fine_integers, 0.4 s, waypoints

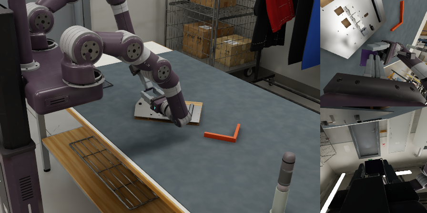R 470 39 131, -2 99 12, -100 -1 -6, 54. L 473 49 157, 5 -64 -77, -2 -77 64, 5. Base. Camera -418 -1230 845, 53 71 -45, 81 -59 2
47041,3861,13058,-11606,10737,12321,5447,47301,4899,15733,24495,-39,643,506,0,0,0

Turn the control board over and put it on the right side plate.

47046,3882,13044,-11602,10744,12329,6733,47304,4890,15746,24483,-6,632,546,5,11,1
